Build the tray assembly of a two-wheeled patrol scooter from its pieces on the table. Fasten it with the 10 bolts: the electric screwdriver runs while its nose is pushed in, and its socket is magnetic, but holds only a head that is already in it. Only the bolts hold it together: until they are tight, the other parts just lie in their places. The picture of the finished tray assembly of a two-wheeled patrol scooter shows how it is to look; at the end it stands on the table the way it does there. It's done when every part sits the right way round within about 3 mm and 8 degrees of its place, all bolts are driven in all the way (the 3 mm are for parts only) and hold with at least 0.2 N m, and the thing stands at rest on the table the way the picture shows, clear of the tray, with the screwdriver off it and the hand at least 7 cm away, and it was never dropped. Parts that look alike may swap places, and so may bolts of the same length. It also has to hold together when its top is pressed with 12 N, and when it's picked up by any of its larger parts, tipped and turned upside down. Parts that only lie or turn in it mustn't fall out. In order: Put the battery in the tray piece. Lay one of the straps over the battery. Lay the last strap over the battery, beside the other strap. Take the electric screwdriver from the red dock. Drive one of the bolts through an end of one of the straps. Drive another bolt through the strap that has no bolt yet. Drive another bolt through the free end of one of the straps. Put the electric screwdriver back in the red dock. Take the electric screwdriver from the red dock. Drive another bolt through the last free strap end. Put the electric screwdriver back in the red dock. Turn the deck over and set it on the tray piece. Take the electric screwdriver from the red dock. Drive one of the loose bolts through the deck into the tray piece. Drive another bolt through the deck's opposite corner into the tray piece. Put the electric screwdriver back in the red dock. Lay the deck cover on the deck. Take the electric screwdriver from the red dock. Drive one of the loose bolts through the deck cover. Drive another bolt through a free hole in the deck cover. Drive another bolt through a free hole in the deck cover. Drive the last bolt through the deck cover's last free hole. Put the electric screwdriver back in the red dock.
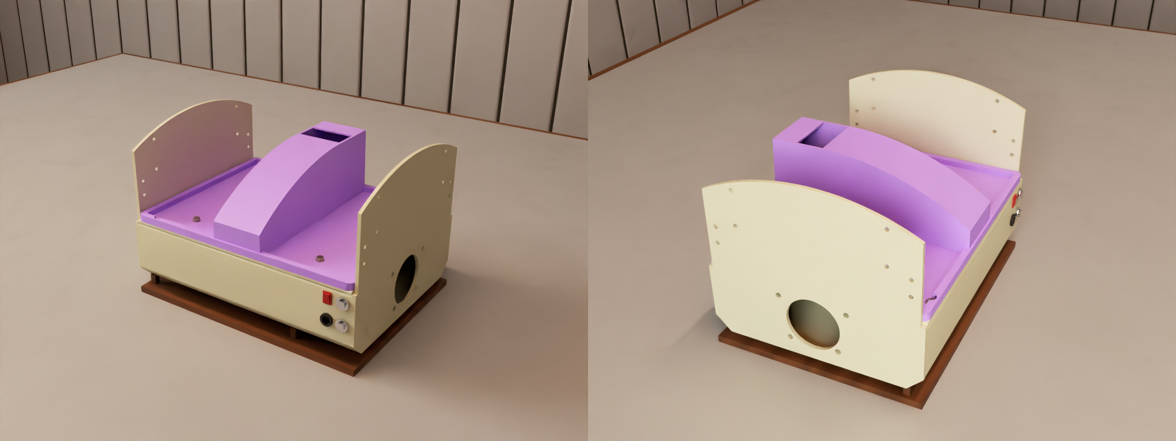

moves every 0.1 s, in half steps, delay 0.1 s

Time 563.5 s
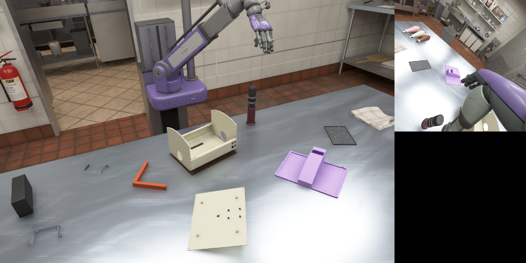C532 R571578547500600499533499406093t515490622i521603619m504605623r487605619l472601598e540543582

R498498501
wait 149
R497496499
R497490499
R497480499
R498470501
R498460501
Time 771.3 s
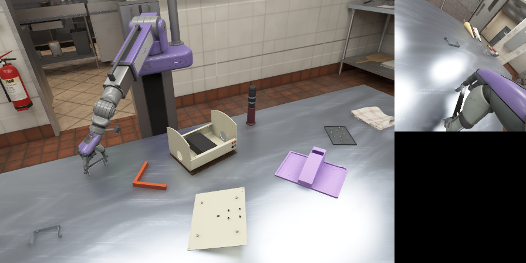C532 R390663466500600500435500424047t515501622i515592622m507533570r492529564l483531557e410604513

R500482500
R503478501
R507476502
R512476504
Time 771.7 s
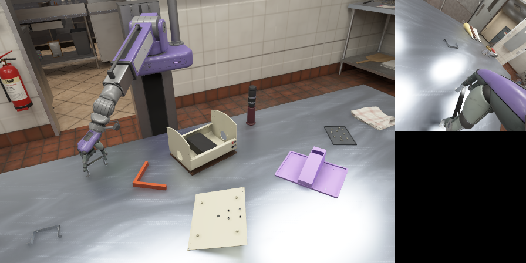C532 R390659466500600500435499424047t515501622i515592622m507533570r492529564l483531557e410601513

R517480507
R522482507500502500500
R524484509t501514500
R527482510500502500500
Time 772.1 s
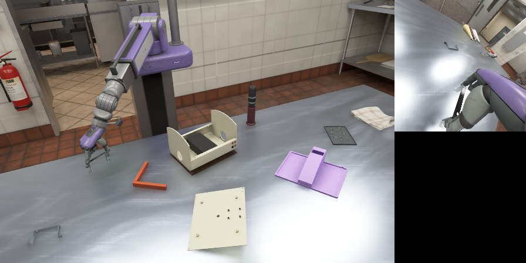C532 R394656467499600500434499424047t515501622i515592622m507533570r492529564l483531557e414598514

R536476513500502500500
R549468515500504500500
R566460520502506499500
R579454526502506499500
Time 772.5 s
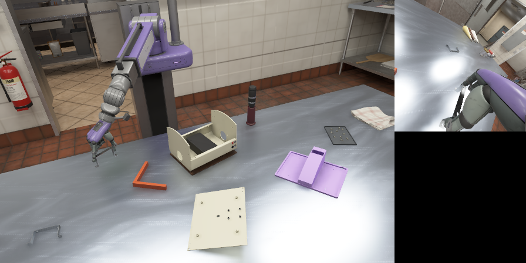C532 R404650470499600500432500426047t515501622i515592622m507533570r492529564l483531557e423593517

R588448529500506500500
R595444531499508498500
R598442528499508498500
R597444524502508499500
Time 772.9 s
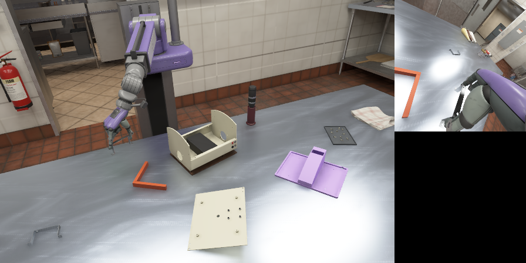C532 R423639476500600499429499430047t515501622i515592622m507533570r492529564l483531557e439584523

R593446519502506499500
R585452515502506499500
R579456513499506498500
R570460514499506498500
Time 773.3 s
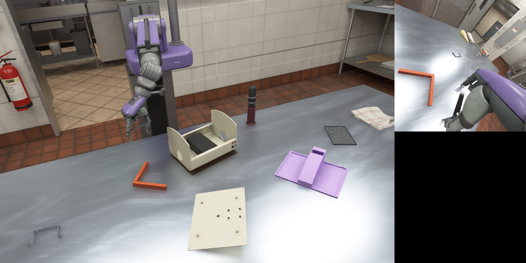C532 R440629479499600500425499433047t515501622i515592622m507533570r492529564l483531557e454576525

R562464515
R558470514502504499500
R556476517502504499500
R558480521502504499500
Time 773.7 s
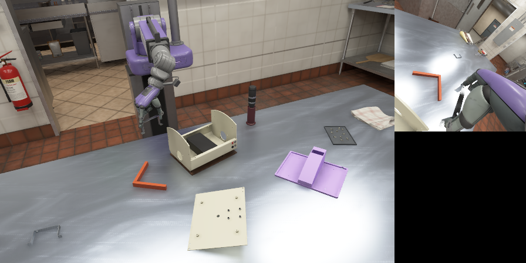C532 R453623482499600500423499436047t515501622i515592622m507533570r492529564l483531557e464571527

R556488523502504499500
R553492524499504498500
R550494523499504498500
R543494521
